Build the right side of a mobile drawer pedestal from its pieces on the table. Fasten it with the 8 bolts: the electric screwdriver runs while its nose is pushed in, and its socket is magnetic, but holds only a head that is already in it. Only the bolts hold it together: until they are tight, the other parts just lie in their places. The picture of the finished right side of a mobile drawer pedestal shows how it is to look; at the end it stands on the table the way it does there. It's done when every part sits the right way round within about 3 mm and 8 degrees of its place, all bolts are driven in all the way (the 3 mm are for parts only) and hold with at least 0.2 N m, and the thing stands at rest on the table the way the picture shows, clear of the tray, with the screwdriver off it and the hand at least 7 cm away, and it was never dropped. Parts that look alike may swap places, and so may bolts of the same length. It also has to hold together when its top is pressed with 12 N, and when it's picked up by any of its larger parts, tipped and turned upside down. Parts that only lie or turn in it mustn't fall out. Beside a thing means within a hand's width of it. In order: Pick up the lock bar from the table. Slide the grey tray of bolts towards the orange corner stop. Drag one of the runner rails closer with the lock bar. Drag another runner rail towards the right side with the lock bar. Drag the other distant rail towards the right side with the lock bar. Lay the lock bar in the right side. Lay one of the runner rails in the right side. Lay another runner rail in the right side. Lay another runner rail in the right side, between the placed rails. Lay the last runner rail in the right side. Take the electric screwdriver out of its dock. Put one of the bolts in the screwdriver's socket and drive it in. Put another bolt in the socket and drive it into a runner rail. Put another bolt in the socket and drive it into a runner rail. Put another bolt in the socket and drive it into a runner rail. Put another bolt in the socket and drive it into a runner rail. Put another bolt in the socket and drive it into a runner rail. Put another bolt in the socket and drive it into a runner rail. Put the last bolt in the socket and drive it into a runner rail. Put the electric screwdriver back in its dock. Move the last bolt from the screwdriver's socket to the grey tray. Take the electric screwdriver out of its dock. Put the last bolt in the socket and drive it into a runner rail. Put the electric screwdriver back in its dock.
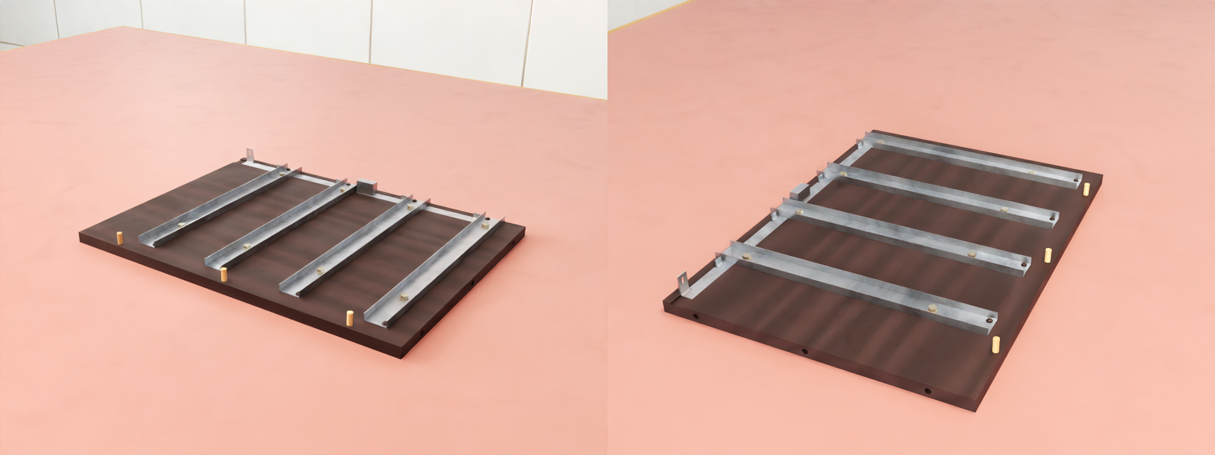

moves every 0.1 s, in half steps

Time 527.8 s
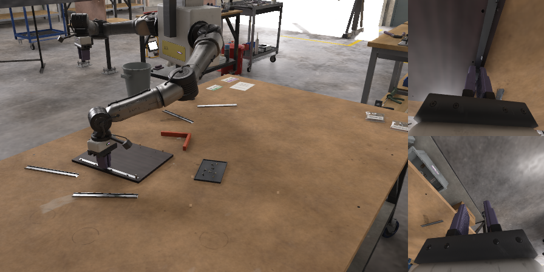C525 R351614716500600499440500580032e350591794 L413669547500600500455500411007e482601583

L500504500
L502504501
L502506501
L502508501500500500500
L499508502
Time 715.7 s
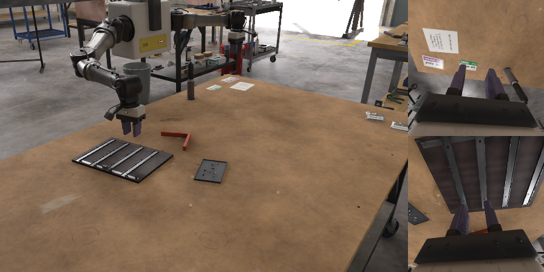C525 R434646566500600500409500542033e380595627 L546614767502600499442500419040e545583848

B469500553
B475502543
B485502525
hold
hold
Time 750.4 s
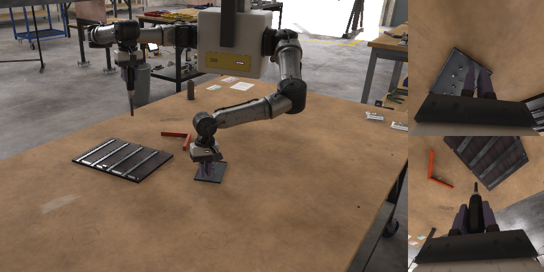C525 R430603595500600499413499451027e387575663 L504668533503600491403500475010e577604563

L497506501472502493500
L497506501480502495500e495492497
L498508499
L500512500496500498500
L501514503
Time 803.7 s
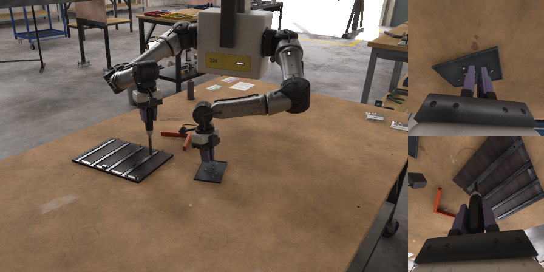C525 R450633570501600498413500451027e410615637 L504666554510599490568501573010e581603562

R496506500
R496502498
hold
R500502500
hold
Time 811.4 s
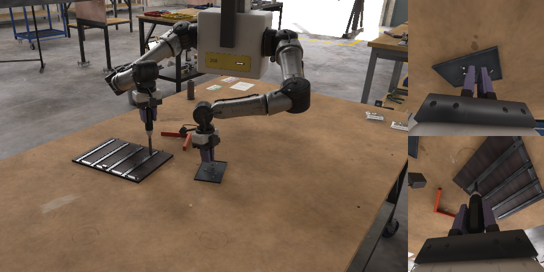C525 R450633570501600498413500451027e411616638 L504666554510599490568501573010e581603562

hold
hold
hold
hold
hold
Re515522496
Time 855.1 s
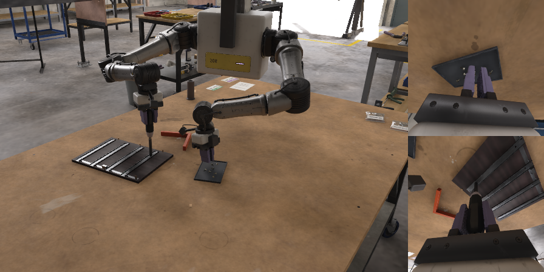C525 R451635570500600500413500451027e405603637 L504666554509599490568501573010e581603562

R500504500 L500504500505500504500
R500500500 L503506499508498511500
R500496500 L504508497515498516500
R496496503496502500500 L502510496519496520500
R493498510491502496500 L502512496520496523500
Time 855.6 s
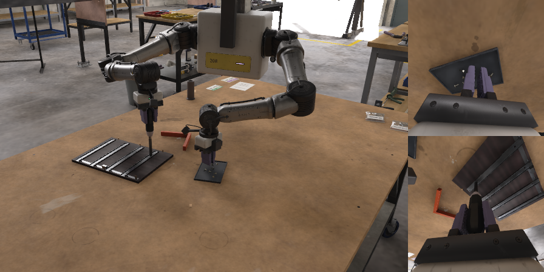C525 R450634570500600499413500451027e405602637 L505668554499600500567500574010e586606563

R487498518484500492500 L502510496518496522500
R480500528477500489500 L501508498515498516500
R477502533472500484500 L501508498509500509500
R475504537472500484500 L498510499505500504500
R477504538471500486500 L500512500
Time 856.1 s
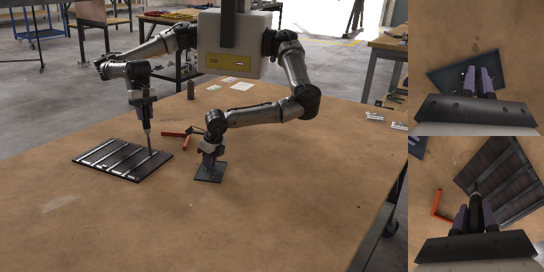C525 R446635578514596476413500451027e396606654 L505670553487598511566500575010e591610564

R479506539469500485500 L500512500
R481498535471502486500 L501510498
R484478528477502489500 L500506500
R489462519484500492500
R493458510490498493500
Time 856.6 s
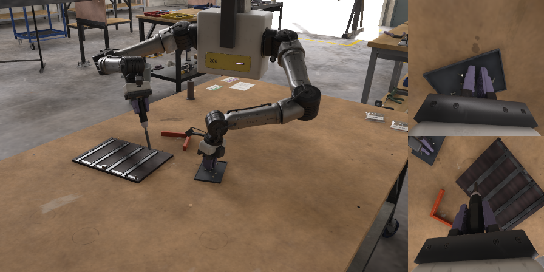C525 R442631586523587457413499451027e389606673 L505672553487599511566500575010e591611564

R497466505
R497482501498500499500
R500494500
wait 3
L500502500500500500490
hold
hold
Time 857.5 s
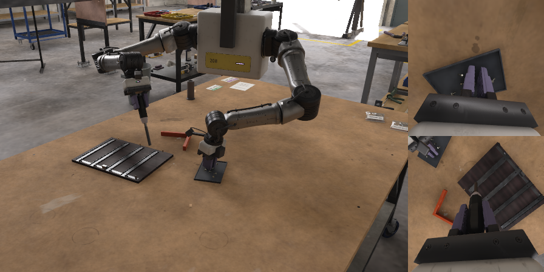C525 R441627586524587456413499451027e388604674 L505672553487599511566500575010e591611564

hold
hold
hold
hold
hold
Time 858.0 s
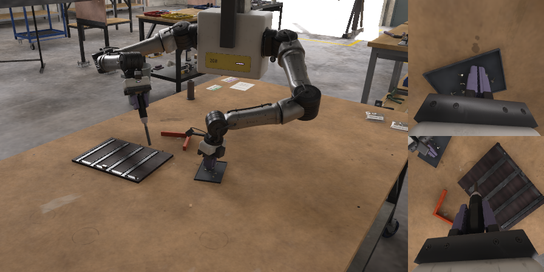C525 R441627586524587456413499451027e388604674 L505672553487599511566500575002e591611564

hold
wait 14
R500498500
R511496496498500499500 L500488500
R526492492 L500470500502498501500
R546486482496500498500 L501458498504490500500
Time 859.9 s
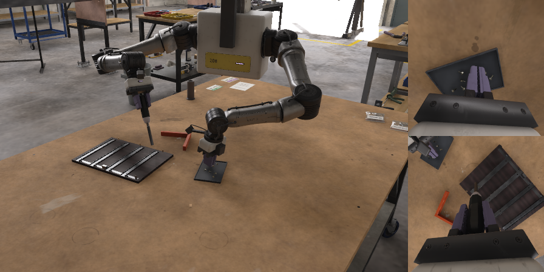C525 R445626585524586455413499451027e389605672 L505668554486598512565500576002e591610564

R561480474495500497500e517504446 L502458496506480496500
R575476469495500497500 L501466498513464491500
R582474468495500497500 L503476499519452489500e495488496
R584472469495500496500 L504482497522440486500
R582470468495500496500 L504484495526432484500
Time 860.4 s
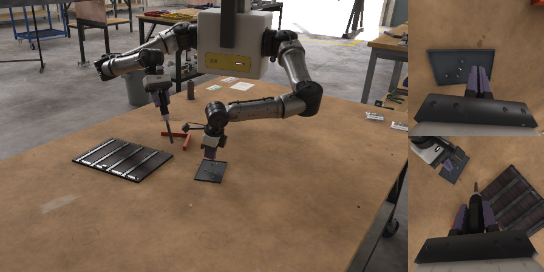C525 R465620577527583452413500452027e395607655 L506661552489597521528483594002e591606563

R577470470495500497500 L500488496527428482500
R568474475495500497500 L497494496527428480500
R552480481 L495494497527428480500
R535488488 L493494497528428478500e488502501
R519494493 L491494496529428476500
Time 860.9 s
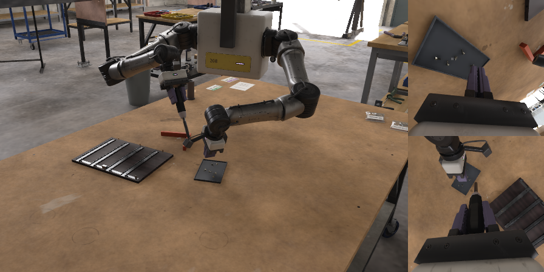C525 R478616572528582450412500452027e404607640 L506659551487593536468462587002e588608563

R505496498498500499500 L489492495530430475500
L487494496530430475500
L486494493531430473500
R500500500 L485496490534432472500e482500500
L483496489534434472500
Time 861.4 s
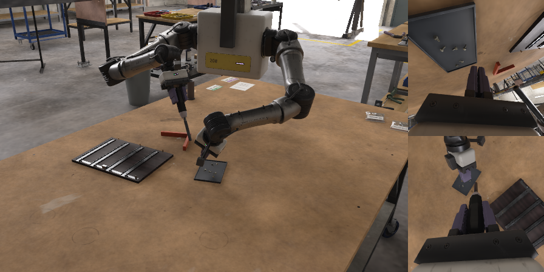C525 R479615572528581449412500452027e405607640 L503658550480583552414460531002e584609564

L481498489534434470500
L479502488535434468500
L478506485537438469500
L479510483536442471500
L481512484533450474500
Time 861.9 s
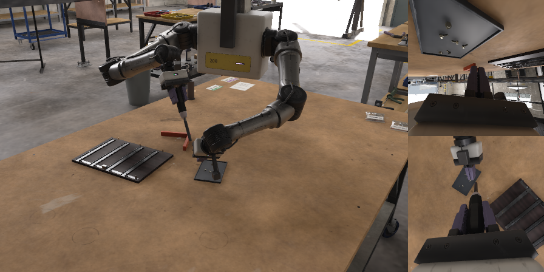C525 R479615572528581449412500452027e405608640 L498659547469571563406486469002e577611565

L482512487527460477500
L482496500519472485500
L480478513511482490500
L484468519506490496500e510486494
L488470516
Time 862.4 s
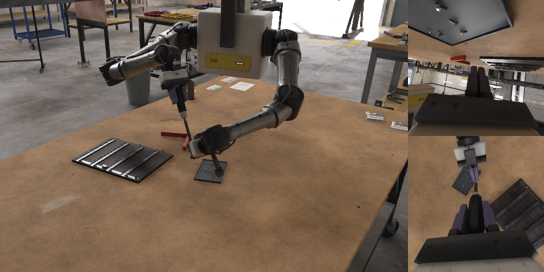C525 R479615572528581449412500452027e405607640 L494655549463566566413501451002e575611565

L493482510
hold
hold
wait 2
L500500500501500498500
L500500500
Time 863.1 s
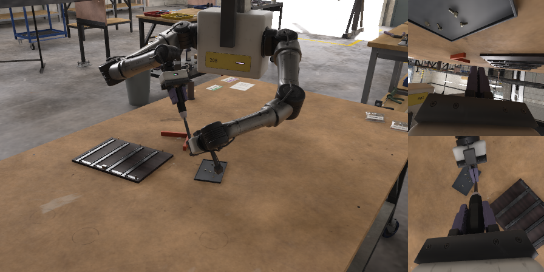C525 R479615572528581449412500452027e405607640 L493654549463566566413500451002e576610565

hold
hold
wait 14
L500498500
L499494502
L496490503
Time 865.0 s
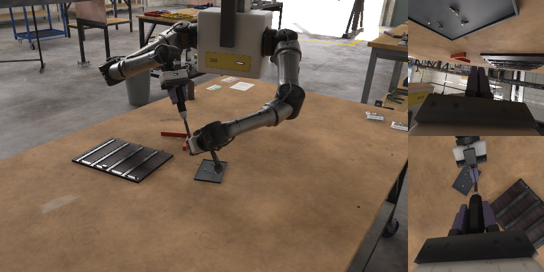C525 R479615572528581449412500452027e405607640 L493653550463566566413501451002e576610565

L496490505
L496492505
L498494504
L498494504
L498492504
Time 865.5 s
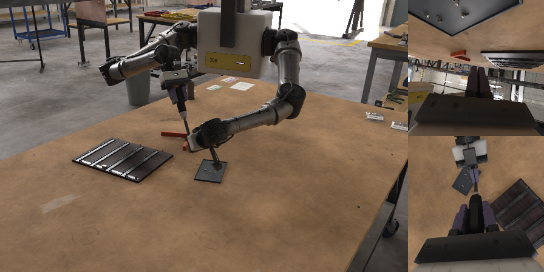C525 R479615572528581449412500452027e405607640 L492651551463566566413501451002e576610565

L498494504495500497500
L500496500489500495500
L500496500487500494500
L499496497488500492500
L501496498488500492500
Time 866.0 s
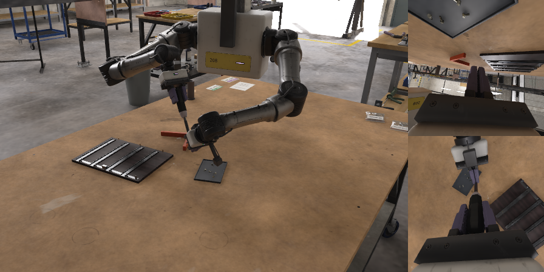C525 R479615572528581449413500452027e405607640 L492651551467574559413501450002e577607564

L501496498486500493500
L501498498486500493500
L501498498488500492500
L501496498488500492500
L501496498486500493500
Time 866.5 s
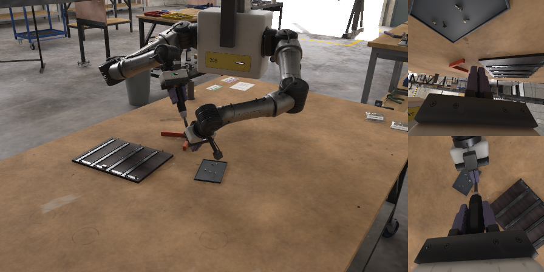C525 R479615572528581449413500452027e405607640 L493650550473583549413501450002e578603562

L501496498486500493500
L501496498486500491500
L501496498492500494500
hold
hold
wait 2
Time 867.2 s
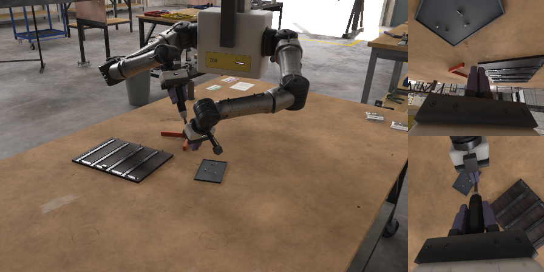C525 R479615572528581449413500452027e405607640 L493650550477588542413501450002e578601562

hold
L497496501
L496494503
L496490503
L496490505
L496490503
hold
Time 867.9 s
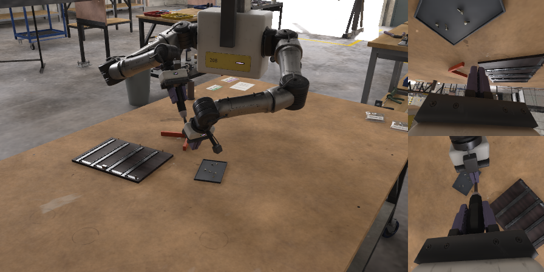C525 R479615572528581449412500452027e404607640 L493649550477588542414501450002e578600562

L499494502
L500498500
L501502498
L499504497
hold
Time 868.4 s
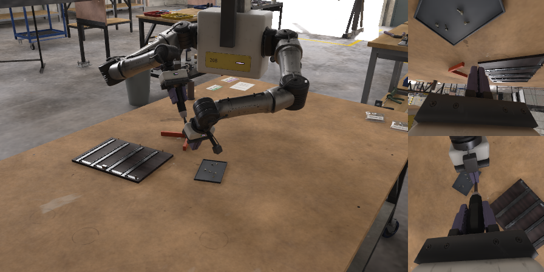C525 R479615572528581449412500452027e405607640 L493649550477588542413501450001e578600562

L501500498500500500500
hold
hold
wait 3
L500502500500500500514
L500502500500500500508
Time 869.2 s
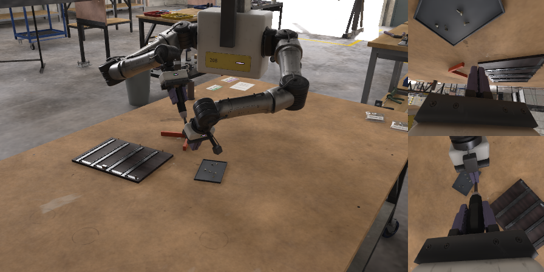C525 R479615572528581449412500452027e405607640 L493649550477588542413501450001e578601562

hold
hold
hold
hold
hold
hold
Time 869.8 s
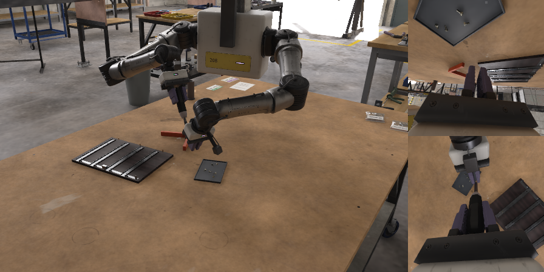C525 R479615572528581449412500452027e405607640 L493649550477588542413501450009e578601562

L502504496
L503512493
L503518493505500503500
L503516495512500508500
L502514496519500511500
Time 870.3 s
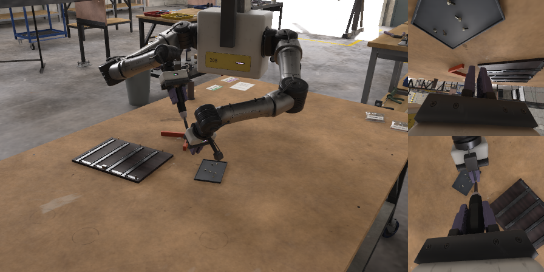C525 R479615572528581449412500452027e405607640 L494653549474584547413501450009e578603562

L502512496524500514500
L501514498528500516500
L501512498526500515500
L500512500523500513500
L498508499515500510500
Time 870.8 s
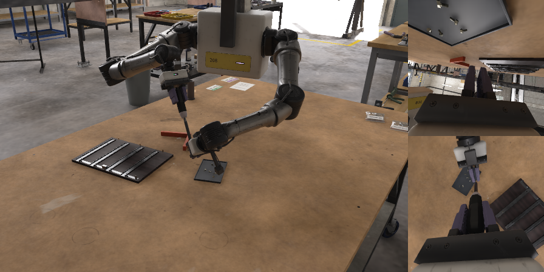C525 R479615572528581449412500452027e405607640 L494656548465570563413501450009e575611565

L499504497509500504500
L501500498504500502500
hold
hold
hold
hold
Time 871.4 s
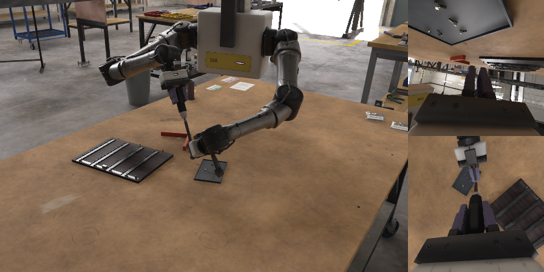C525 R479615572528581449412500452027e405607640 L494656548464566566413501451009e574612566

hold
hold
hold
hold
hold
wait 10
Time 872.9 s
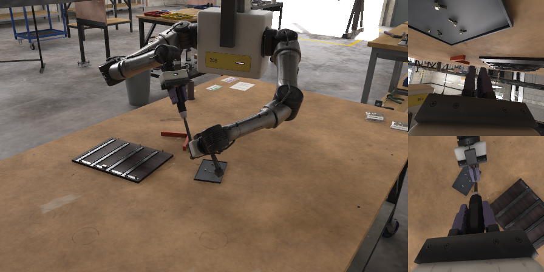C525 R479615572528581449412500452027e405607640 L494656548464566566413501451009e574612566

hold
hold
hold
hold
hold
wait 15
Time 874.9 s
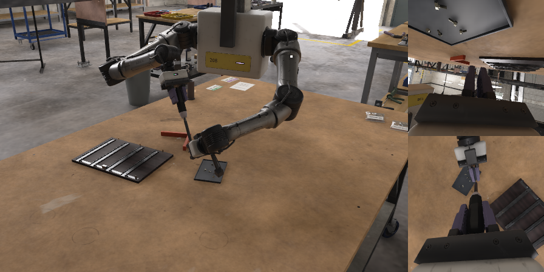C525 R479615572528581449412500452027e405607640 L494656548464566566413501451009e574612566

hold
hold
hold
hold
hold
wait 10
